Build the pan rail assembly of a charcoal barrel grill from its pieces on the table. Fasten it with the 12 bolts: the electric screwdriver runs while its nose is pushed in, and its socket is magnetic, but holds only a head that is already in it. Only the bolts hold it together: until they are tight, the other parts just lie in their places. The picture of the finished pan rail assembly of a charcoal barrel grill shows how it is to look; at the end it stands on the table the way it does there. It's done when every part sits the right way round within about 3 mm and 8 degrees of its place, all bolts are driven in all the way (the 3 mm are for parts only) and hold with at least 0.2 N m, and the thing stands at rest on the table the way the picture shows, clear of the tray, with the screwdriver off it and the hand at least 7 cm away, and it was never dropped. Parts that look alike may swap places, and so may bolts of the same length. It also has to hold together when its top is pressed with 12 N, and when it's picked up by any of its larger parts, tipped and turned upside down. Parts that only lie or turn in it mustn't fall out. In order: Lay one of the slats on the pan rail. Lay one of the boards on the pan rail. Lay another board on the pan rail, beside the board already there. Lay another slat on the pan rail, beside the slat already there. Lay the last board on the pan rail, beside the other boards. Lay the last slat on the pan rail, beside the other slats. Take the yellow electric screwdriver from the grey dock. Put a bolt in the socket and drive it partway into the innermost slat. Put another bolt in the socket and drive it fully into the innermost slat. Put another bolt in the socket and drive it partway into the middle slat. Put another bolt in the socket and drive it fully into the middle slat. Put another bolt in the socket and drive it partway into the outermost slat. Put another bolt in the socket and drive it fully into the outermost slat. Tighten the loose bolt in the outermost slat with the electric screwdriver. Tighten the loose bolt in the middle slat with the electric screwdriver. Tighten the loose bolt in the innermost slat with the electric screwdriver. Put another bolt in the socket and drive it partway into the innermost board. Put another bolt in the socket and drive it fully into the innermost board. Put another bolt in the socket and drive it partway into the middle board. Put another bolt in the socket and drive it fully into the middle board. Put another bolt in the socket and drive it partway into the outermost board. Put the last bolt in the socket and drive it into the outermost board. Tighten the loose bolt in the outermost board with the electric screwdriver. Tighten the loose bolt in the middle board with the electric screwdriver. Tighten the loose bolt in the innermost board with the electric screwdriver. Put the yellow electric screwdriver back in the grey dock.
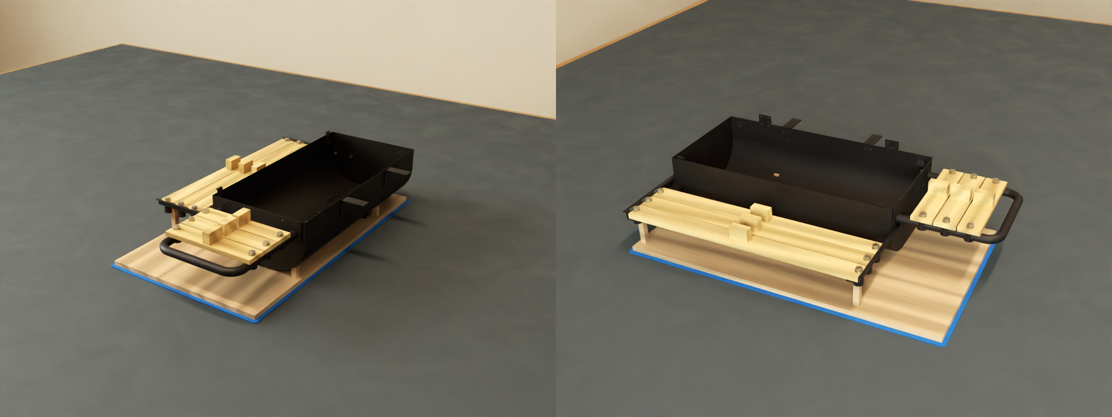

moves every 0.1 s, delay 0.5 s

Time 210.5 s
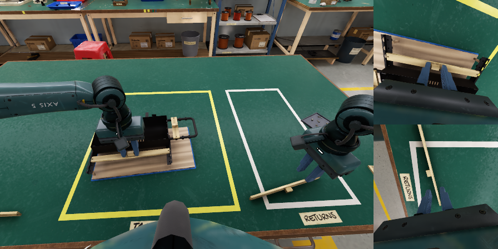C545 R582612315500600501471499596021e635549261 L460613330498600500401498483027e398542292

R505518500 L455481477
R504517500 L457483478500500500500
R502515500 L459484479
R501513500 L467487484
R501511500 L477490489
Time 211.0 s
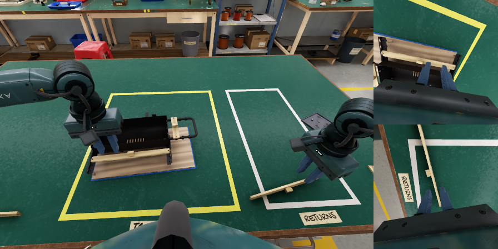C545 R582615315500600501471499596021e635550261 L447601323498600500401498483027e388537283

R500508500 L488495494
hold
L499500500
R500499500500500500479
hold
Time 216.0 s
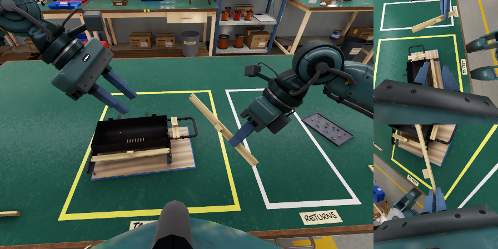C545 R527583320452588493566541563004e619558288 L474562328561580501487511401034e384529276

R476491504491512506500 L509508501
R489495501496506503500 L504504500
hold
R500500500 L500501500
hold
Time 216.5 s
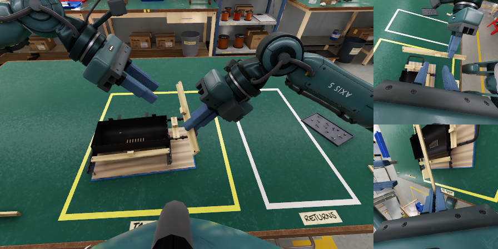C545 R501573322433574492573567513004e605561300 L487559332570571503507497400034e389528282

hold
hold
hold
hold
hold
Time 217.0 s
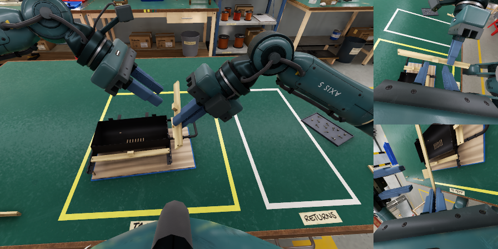C545 R497572322430571493571571504004e602562302 L488561332570571503508497400034e390529284

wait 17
L503503500
L507507501
L511511501500500501500
L512514502500499501500
L512513501500499501500
L510511501
L509509501
L507508501e505498504
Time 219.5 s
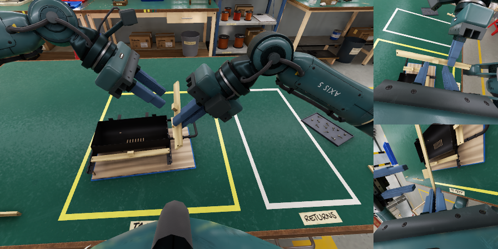C545 R497572322430571493571570504004e602562302 L490563332570571503508497400034e390529284

L504505500
L502501500
hold
L500500500500500500466
L500500500
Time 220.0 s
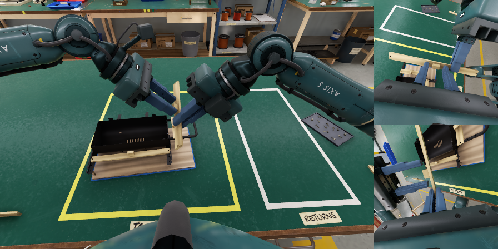C545 R497572322430571493571570504004e601562302 L496569333569572504508497400034e394531288

hold
hold
hold
hold
hold
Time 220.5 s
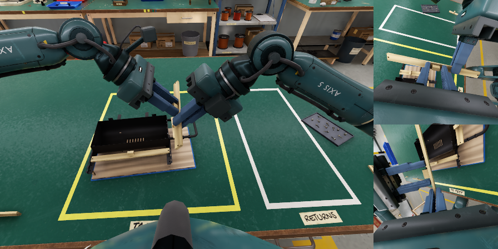C545 R497572322430571493571570504004e601562302 L496570333569572504508497400023e395530289

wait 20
R500500500500500500515
hold
hold
hold
R504496501
R510490502
R518484502500501500505
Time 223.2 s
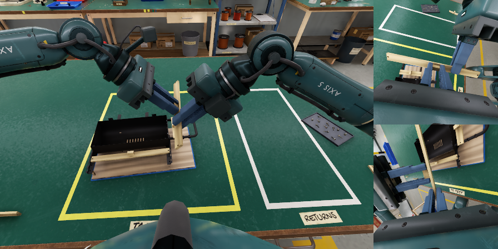C545 R497572322430571493571570504011e602562302 L496570333569572504508497400017e395530289

R525482502499502499500
R534489501496504497500 L499501500500501501500
R544501500493509494500 L497502500502503502500
R552510498490513492500 L495504499504505503500
R555513498489514491500 L492507498506507505500
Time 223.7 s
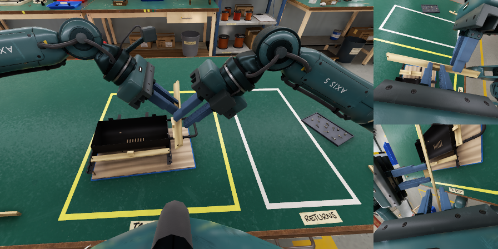C545 R500569323430571493571570504019e603561302 L496570333569572504508497400017e395530289

R555514498489514491500 L489509497507510508500
R555513499489515491500 L487511497509513509500
R555513498490515491500 L486513496510516510500
R555513499490515491500 L484516496511517511500
R555513499490515491500 L483516496511518512500
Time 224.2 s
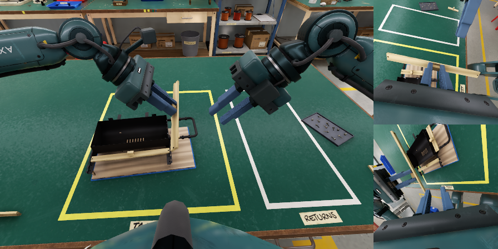C545 R521568323436576495576563485024e615556293 L495571333567574503503501400017e395530289

R554514498491516491500 L483516496510519512500
R554514498492516491500 L483515496509519512500
R555514499492516491500 L482514496509519511500
R556513500493517491500 L482513496508519511500
R556513498493517491500 L482514497507520511500e501496501
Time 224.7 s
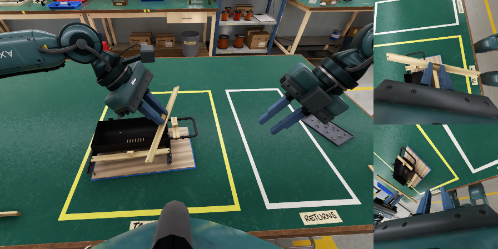C545 R550575323447585496577545454024e629551275 L487578331554584501476517404017e394530288

R555513498493517491500 L483514496506520511500
R555514499494517491500 L483514496506521511500
R555514499495517491500 L482515495505521511500
R556512499496518491500 L482514496504521511500
R556513498496518491500e501496488 L482513496503521511500
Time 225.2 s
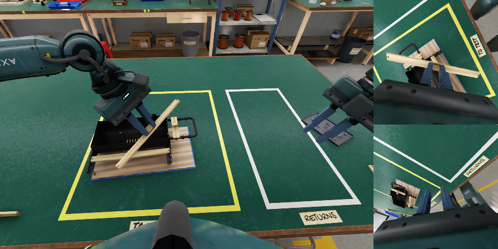C545 R579582323460592498564526428024e636544259 L478586328535594500441522422017e394530288

R556514499496518491500 L483513497503520511500e504498502
R555514499497518491500 L484513498502519510500
R555513498498518491500 L486512498502516509500
R555512497498518491500 L489514498501513507500
R555512498498519491500 L493516499501509505500
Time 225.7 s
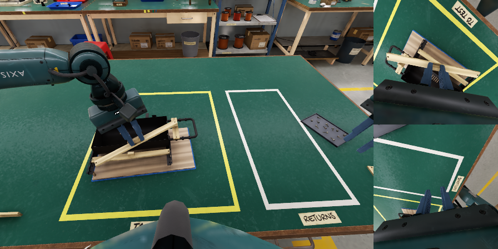C545 R608589322474597499541510409024e638539249 L469594326516599499413514452017e395530289

R549515499498517492500 L497516500500505502500
R539519499499514493500 L498516500500502501500
R526523499499509495500 L499515500
R513527499499504497500 L500514499
R504527500500501499500 L500513500
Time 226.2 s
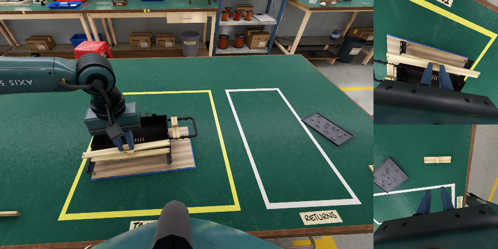C545 R637595321489599500510501401024e638537246 L461600325500600500402500480017e396529290

R501524500 L500511500
R500516500 L499507500
hold
hold
hold
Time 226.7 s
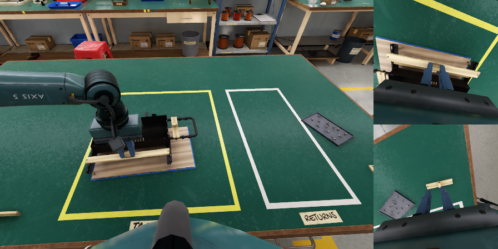C545 R652606321498600499492499400024e638539248 L460608324499600500401499483017e397533291

hold
hold
hold
hold
hold
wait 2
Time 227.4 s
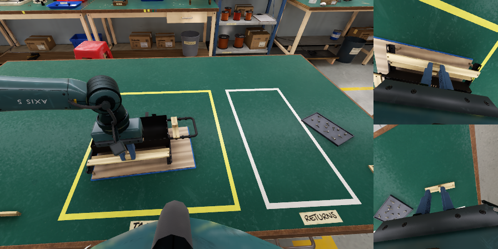C545 R652612321498600499492499400024e638540249 L460610325499600500401499483017e397534291

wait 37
L501502501
L501504502
L501505501
L501505501
hold
L500502500
L500502500
L500503500
hold
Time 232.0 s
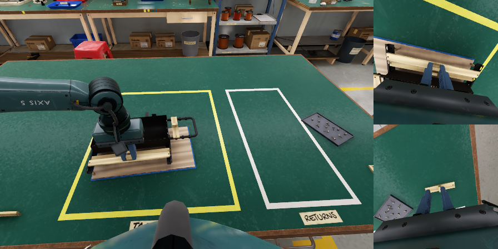C545 R652612321498600499492499400024e638540249 L461612325499600500401499483017e397535292

L500502500
L500502500
L500502500
L500500500
hold
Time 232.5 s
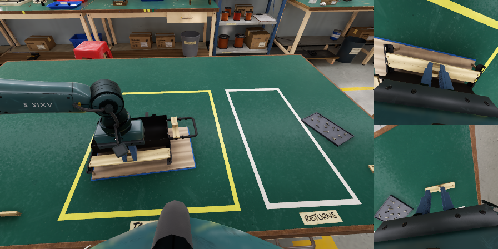C545 R652612321498600499492499400024e638540249 L461613325499600500401499483017e398536292

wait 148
L500500500500500500514
L500500500500500500510
hold
hold
L500497500
L500489500
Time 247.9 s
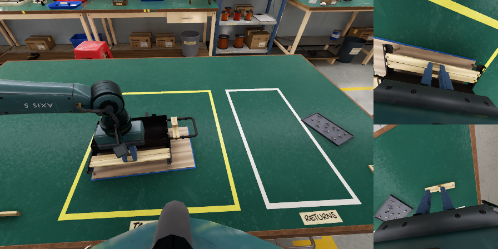C545 R652612321498600499492499400024e638540249 L461614325499600500401499483017e398536292

L498478499
L494467498500498500500
L484465496500494500500
L468476491500487500500
L454490486500482500494
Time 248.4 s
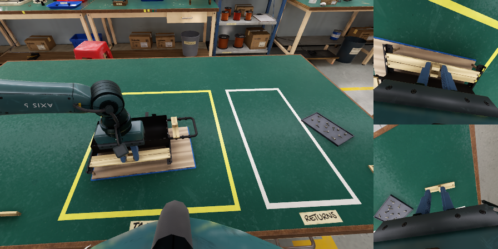C545 R652612321498600499492499400024e638540249 L461613325499600500401499483027e398536292

L448497483500480500500
L448499483500479500500e468502456
L448500482499479501500
L448500482499480501500
L449500482499480500500
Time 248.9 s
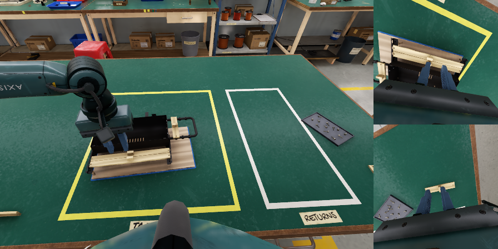C545 R652612321498600499492499400024e638540249 L454599323499600500403499474027e391530285

L450499483500479500500
L450499484500479501500
L449499484500480501500
L449500484500480501500
L448501483500480500500
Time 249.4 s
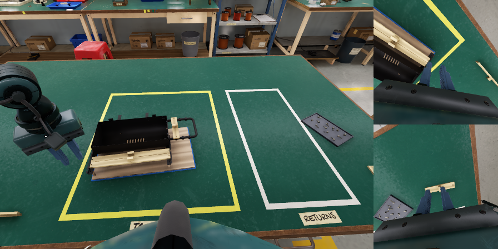C545 R652613321498600499492499400024e638540249 L427599314499600499419499441021e375533262

L448502483499479500500
L448501483499480501500e501512469
L448500484500480501500
R499502499 L448500483500480500500
R495506498 L448501482500479500500e503508479
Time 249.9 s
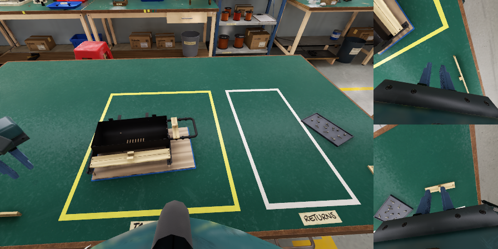C545 R652612321498600499492499400024e638540249 L402599305499600499446499416021e369539238

R491512496 L451504483500480501500
R490515495500499500500 L459509486500484501500
R492516495 L470515490500488501500
R495517497 L484523494
R498515499 L494526499500497501500
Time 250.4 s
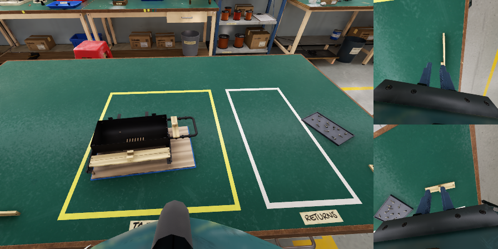C545 R652611321498600499492499400024e638540249 L375598296500600499480499402021e369543221

R499512500 L500523501
R500509500500500500476 L501517501500500500500
R500505500 L500509500
hold
hold
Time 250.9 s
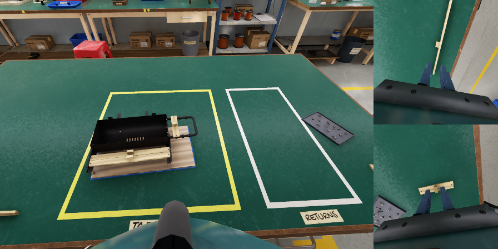C545 R648618319498600499493499400024e638540248 L356604289500600498506498400021e370544216

hold
hold
hold
hold
hold
